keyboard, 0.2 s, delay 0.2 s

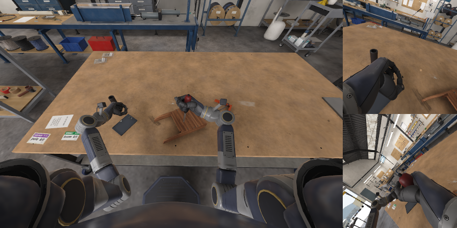R 10 403 333, -97 -3 -24, -23 -6 97, 0, tips 35 65 102, 20 39 67, 6 37 67, -10 32 63, -22 31 60. L -266 554 420, 70 64 33, 44 -2 -90, 0, tips 18 -41 105, 19 -53 107, 7 -45 63, -10 -43 56, -22 -42 51. Base. Head 0 55. Camera 699, 0 82 57, 100 0 0

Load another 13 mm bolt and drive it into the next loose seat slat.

R> a36 r17 w11 L> d9 r4 s1 i1 e7 l5
